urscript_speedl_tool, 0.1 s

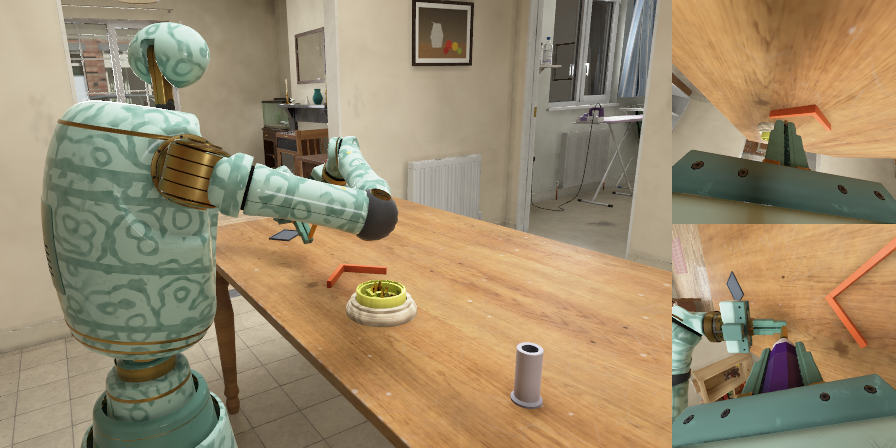R -51 300 1249, -31 78 55, 59 61 -53, 32. L -95 397 1324, 36 69 -63, 86 0 50, 4. Base. Camera 486, -1 26 97, 100 4 0

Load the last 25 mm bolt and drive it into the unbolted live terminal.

speedl(in_tool([0.001, -0.010, 0.001, -0.02, 0.00, -1.96]), a=5) # right
rq_move(203) # right
speedl(in_tool([0.000, 0.000, 0.000, 0.00, 0.00, 0.00]), a=5) # left
rq_move(255) # left
set_base([0.000, 0.000, 0.00])
